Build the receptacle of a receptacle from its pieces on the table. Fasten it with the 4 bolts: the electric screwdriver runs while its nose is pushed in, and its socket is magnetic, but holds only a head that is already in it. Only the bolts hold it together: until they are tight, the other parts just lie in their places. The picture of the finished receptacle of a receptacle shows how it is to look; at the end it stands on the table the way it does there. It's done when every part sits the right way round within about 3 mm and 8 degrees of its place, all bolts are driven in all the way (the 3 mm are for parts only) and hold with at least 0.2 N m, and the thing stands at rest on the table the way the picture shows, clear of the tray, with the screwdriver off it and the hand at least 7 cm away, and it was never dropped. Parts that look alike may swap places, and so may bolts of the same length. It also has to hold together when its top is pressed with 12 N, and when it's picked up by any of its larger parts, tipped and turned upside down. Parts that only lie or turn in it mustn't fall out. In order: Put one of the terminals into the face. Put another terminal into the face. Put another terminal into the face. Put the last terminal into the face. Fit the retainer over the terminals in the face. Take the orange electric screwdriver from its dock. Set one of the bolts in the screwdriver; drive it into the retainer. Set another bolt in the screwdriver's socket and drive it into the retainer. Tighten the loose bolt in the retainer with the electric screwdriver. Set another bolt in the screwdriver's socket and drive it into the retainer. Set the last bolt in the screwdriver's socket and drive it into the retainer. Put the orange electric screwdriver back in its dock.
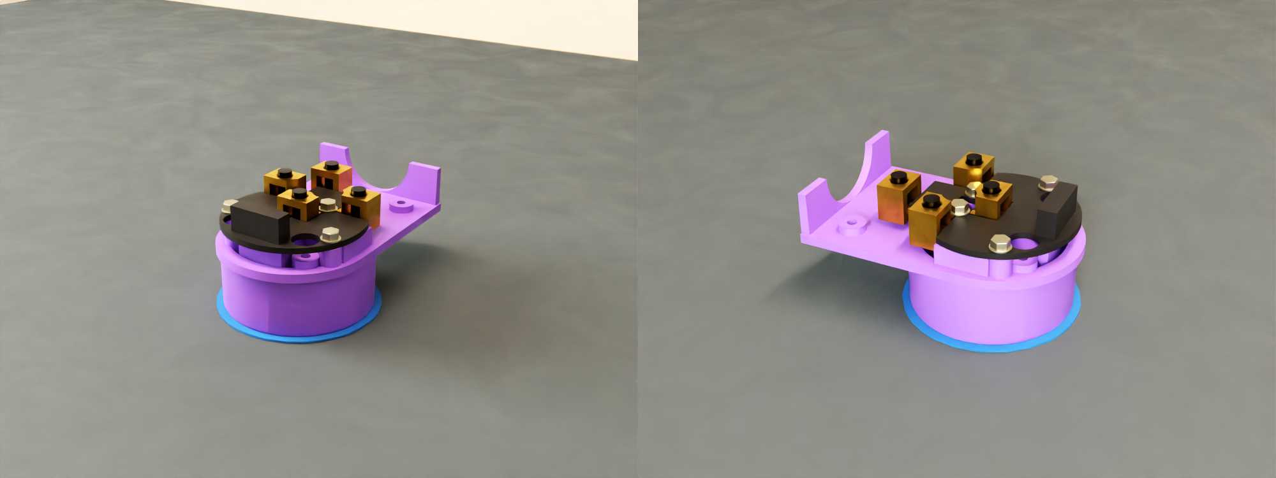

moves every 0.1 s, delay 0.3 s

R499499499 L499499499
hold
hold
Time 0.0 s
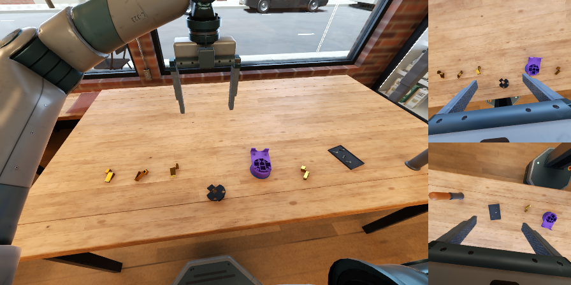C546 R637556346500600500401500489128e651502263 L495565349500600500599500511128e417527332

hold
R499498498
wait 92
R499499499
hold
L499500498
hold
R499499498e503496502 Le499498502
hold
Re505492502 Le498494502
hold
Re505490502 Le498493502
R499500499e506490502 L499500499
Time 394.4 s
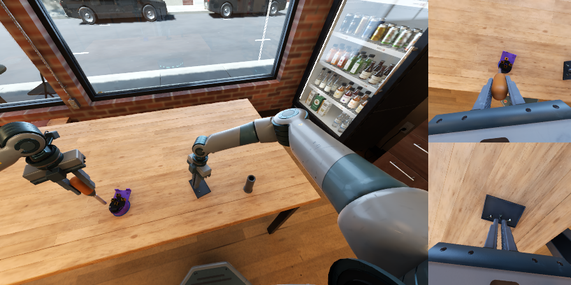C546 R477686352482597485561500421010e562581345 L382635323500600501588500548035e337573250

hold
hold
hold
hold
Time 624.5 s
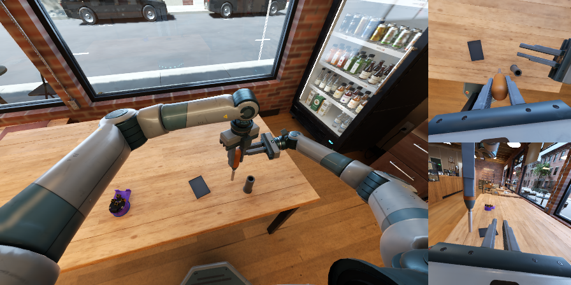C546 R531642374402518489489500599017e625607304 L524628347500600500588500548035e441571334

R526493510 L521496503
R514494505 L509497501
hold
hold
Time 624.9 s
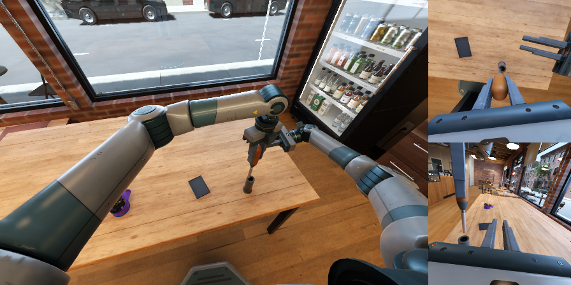C546 R549639381402518489489500599017e624604306 L542626349500600500588500548035e459568332

hold
hold
hold
hold
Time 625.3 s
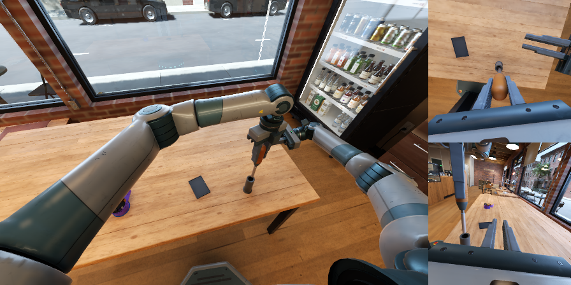C546 R553638383402518489489500599017e624603307 L545626350501600501588499548035e462567332

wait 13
L499499498
L498503498
L497509498
L496516498
L497522498
L497526499
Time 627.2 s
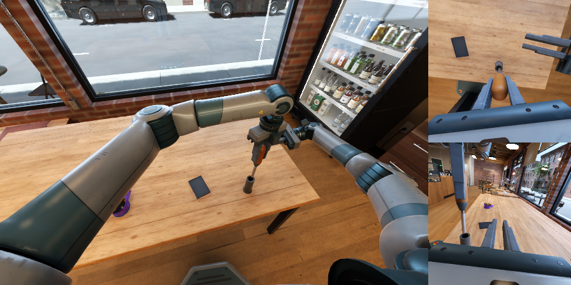C546 R553638383402518489489500599017e624603308 L545627350500600501588499548035e462567332

L498529499e503520495
L498533499
L499536498
L500538498
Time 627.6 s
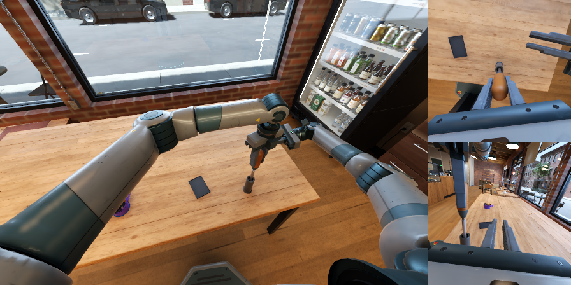C546 R553638383402518489489500599017e624603307 L544634350500600501588499548035e461571331

L500537499
L500532499
L499524499
L499513498
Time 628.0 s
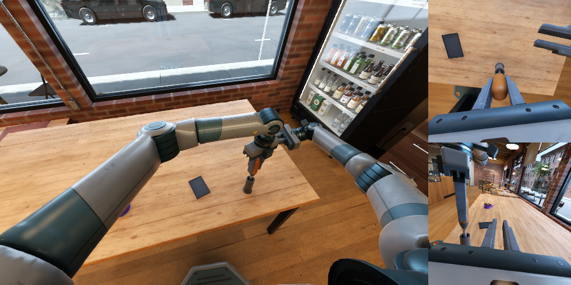C546 R553639383402518489489500599017e624603308 L544647350500600500588500548035e461579329

hold
hold
hold
L500498499
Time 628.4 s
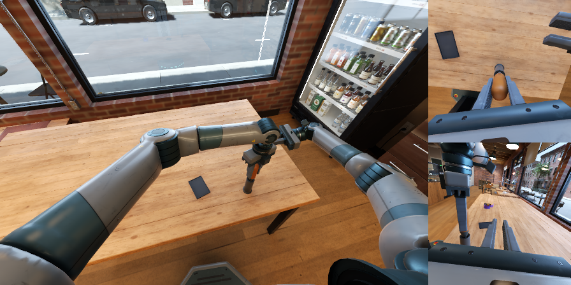C546 R553639383402518489489500599017e624603308 L544656350500600501588499548035e461584328

hold
hold
hold
hold
hold
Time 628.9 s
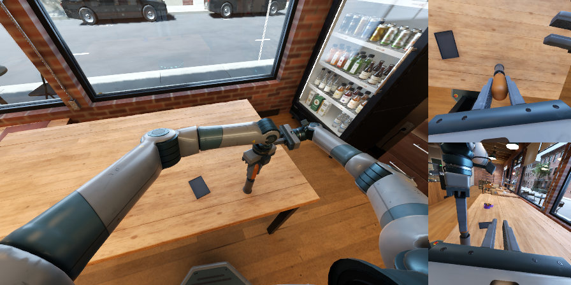C546 R553639383402518489489500599017e624603308 L544656350500600500588499548035e461584327

L498500498500500501500
L498502498
L498503498
L499503499
L499502499
L499502498
L499502498
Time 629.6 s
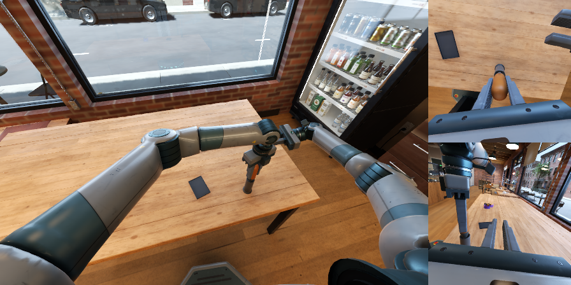C546 R553639383402518489489500599017e624603308 L544657350499600500588500548035e462584327

hold
L499497498
hold
hold
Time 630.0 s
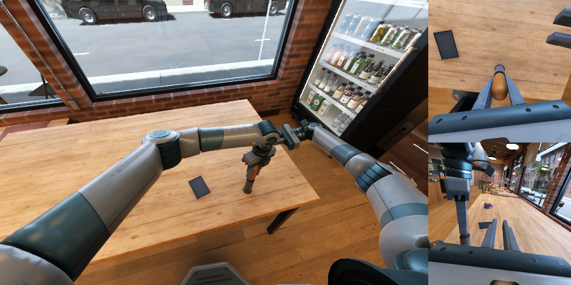C546 R553639383402518489489500599017e624603308 L544658350500600501588500548035e462585327

L499497498
hold
hold
hold
L499499498500500500522
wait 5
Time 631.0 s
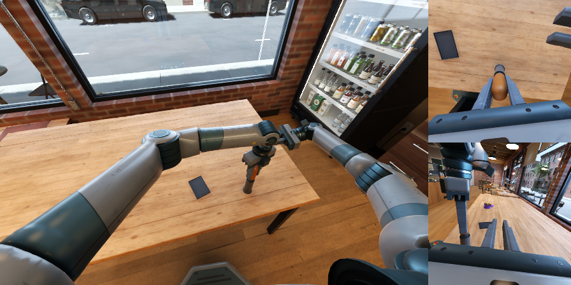C546 R553639383402518489489500599017e624603308 L544658350500600501588500548035e462585327

hold
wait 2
L499495499
L500490499
L500477499
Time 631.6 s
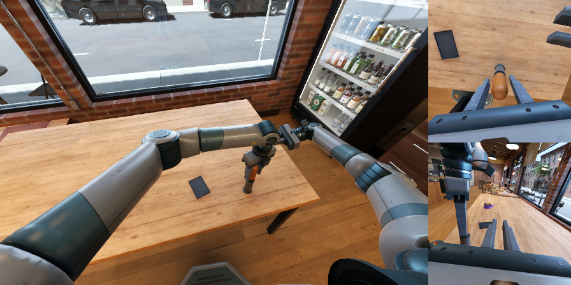C546 R553639383402518489489500599017e624603308 L544658350499600501588500548057e462585327

L499464499
L499452499
L498445500
L499449498
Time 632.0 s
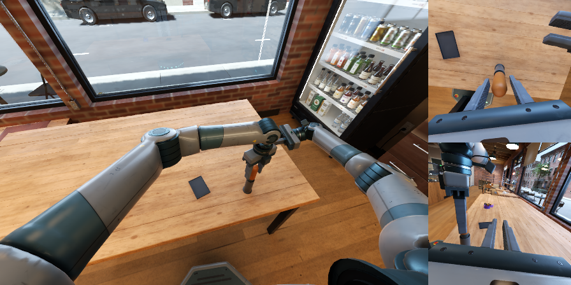C546 R553639383402518489489500599017e624603308 L544654349500600501588500548057e462583328

L499458498
L499472498
hold
hold
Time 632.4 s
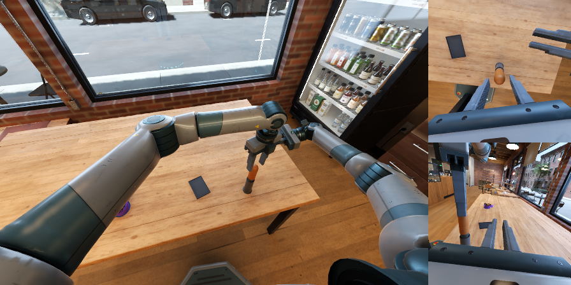C546 R553638383402518489489500599017e624603308 L544638350500600501588500548057e461574330

hold
hold
hold
hold
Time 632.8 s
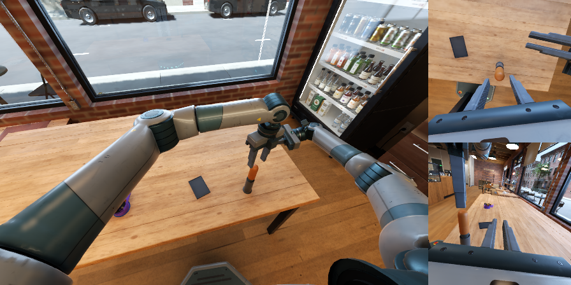C546 R553639383402518489489500599017e624603308 L544633350500600501588500548057e461570331

hold
hold
hold
hold
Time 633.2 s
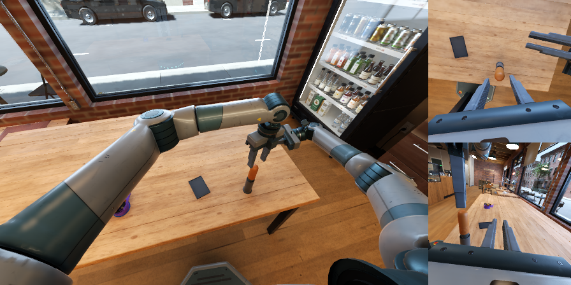C546 R553638383402518489489500599017e624603308 L544633350499600501588500548057e461570331

hold
hold
hold
hold
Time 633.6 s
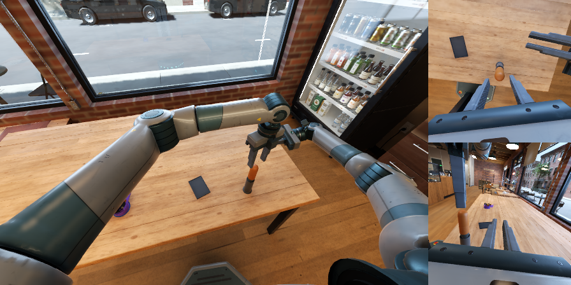C546 R553639383402518489489500599017e624603308 L544633350499600501588500548057e461570331

done
